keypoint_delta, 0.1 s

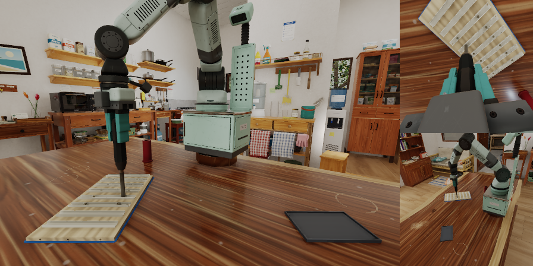R -212 87 462, 0 100 1, -84 0 54, 28. Camera 270, 0 16 99, 100 -1 0

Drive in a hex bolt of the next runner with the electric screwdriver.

R500503501476500513524500483
